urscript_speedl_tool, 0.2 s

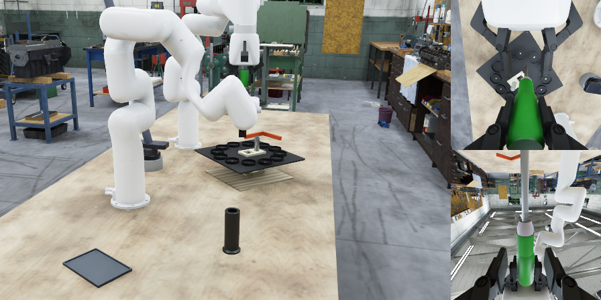R 65 275 1475, 3 0 100, -100 0 3, 51. L 67 212 1528, 1 100 0, -100 1 4, 34. Camera 596, 1 29 96, 100 -2 0

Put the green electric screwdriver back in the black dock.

speedl(in_tool([-0.001, -0.002, 0.131, 0.00, 0.00, 0.00]), a=5) # right
rq_move(122) # right
speedl(in_tool([0.000, 0.000, 0.000, 0.00, 0.00, 0.00]), a=5) # left
rq_move(255) # left
